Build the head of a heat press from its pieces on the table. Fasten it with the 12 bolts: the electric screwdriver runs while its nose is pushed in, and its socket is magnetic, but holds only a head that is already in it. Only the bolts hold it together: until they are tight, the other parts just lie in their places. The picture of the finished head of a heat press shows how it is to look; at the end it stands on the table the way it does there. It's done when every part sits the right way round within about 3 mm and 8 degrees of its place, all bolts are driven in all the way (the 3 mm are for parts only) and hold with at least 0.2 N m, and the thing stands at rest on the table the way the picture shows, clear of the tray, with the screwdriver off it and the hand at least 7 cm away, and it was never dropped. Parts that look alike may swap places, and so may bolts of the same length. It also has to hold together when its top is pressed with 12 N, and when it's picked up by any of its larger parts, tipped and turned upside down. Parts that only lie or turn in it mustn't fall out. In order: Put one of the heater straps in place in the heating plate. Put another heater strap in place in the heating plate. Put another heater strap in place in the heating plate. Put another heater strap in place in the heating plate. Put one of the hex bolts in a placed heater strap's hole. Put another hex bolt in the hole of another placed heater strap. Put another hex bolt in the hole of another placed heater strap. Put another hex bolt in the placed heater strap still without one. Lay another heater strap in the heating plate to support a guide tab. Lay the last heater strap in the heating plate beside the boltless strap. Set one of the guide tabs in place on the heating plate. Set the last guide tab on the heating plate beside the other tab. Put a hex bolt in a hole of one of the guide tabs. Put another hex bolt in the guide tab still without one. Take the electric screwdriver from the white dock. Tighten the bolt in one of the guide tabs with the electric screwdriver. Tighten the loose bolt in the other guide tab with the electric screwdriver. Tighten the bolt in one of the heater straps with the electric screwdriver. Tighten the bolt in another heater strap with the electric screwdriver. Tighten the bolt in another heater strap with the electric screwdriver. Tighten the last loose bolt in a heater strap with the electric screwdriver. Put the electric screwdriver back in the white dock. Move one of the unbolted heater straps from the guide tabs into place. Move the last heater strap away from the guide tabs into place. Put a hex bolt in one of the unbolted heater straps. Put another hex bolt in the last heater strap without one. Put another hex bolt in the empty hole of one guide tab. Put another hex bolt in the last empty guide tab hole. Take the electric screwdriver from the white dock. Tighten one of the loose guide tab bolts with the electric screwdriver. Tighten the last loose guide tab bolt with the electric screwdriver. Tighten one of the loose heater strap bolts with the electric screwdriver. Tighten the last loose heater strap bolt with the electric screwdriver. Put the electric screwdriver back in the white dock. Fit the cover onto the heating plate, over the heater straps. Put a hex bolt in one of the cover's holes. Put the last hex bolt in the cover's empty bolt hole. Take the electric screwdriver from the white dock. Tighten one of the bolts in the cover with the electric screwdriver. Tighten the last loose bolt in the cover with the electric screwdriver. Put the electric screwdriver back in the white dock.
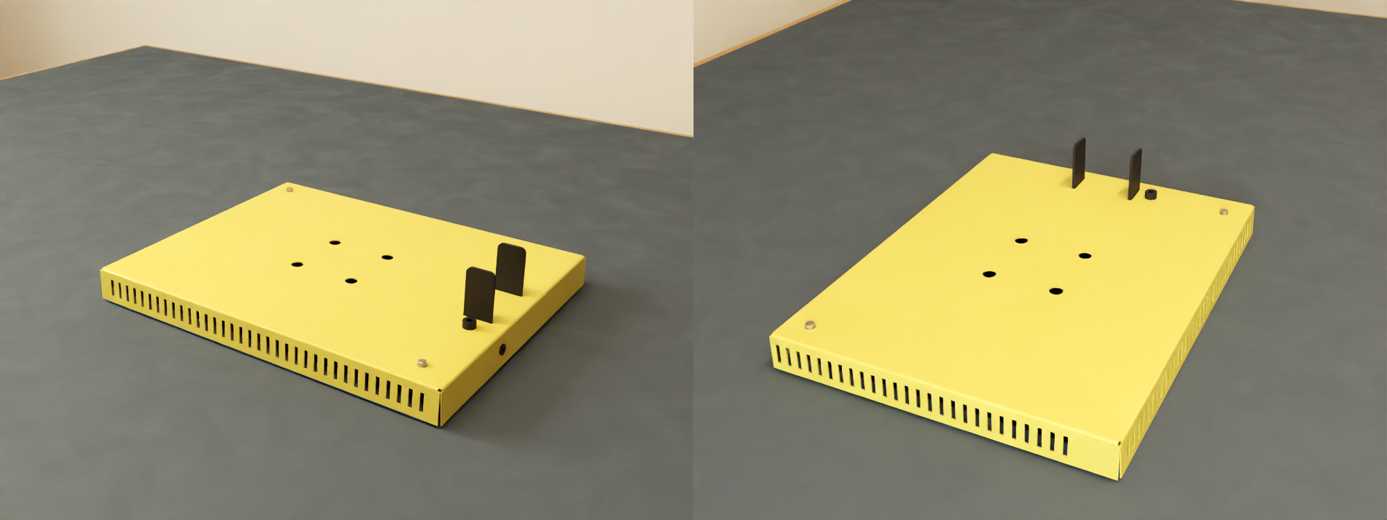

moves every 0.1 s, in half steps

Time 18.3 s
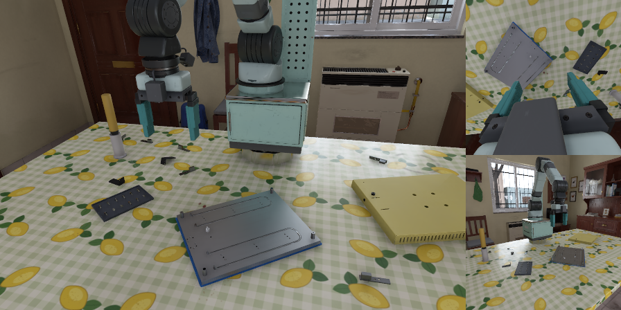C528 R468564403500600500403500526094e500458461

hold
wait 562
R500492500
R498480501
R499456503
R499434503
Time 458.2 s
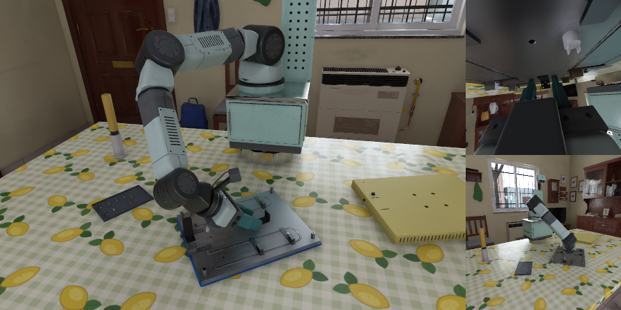C528 R511623403570564532458501591033e458531444

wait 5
R500500500502500499467
hold
hold
hold
hold
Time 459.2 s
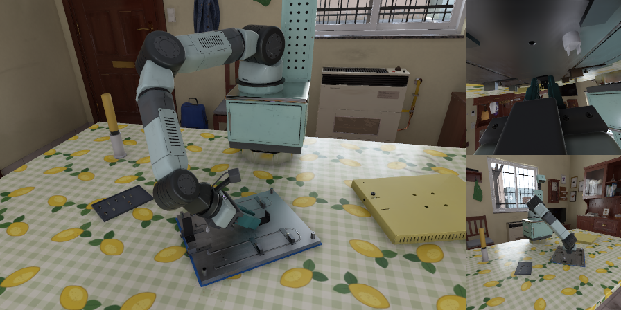C528 R511623403570564532458500591020e458531444

hold
hold
hold
hold
hold
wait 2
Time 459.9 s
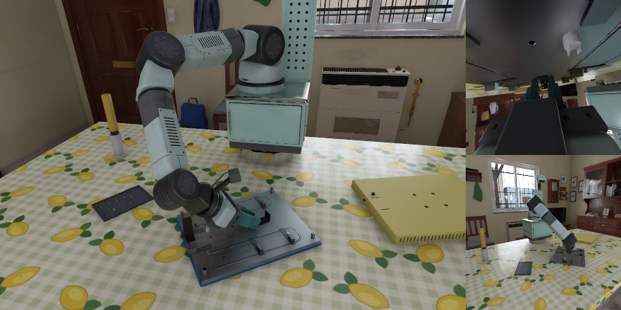C528 R511623403570564532458500591020e458531444

hold
hold
hold
hold
hold
R500498500
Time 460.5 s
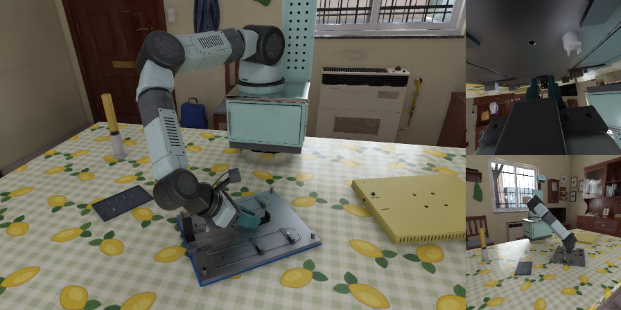C528 R511623403570564532458500591020e458531444

R500496500
R500492500
R500488500
R495478498494498501500
R489468496485494500500
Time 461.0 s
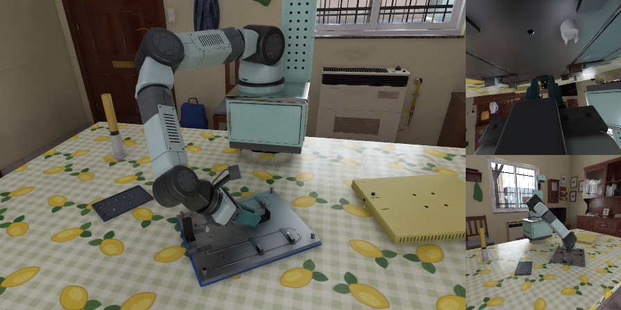C528 R511621403570564532458500591020e457529444

R478458490465488500500
R469450483448480501500
R456448476430472505500
R448452471418466508500
R441462471414462514500e454460579
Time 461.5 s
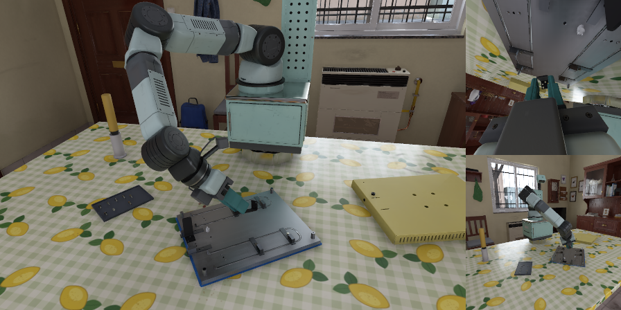C528 R504610400564576513443535575020e450515456

R441470469413458521500
R441478471416456528500
R441484471421456535500
R441492471426456541500e482480549
R441502471430456549500
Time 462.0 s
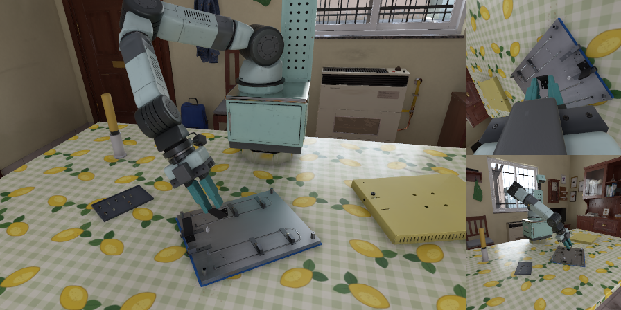C528 R488604392547584474415551511020e442508473

R444512472435460551500
R450522476445464548500
R461528482459472540500
R474530490474482529500
R484526494486490517500
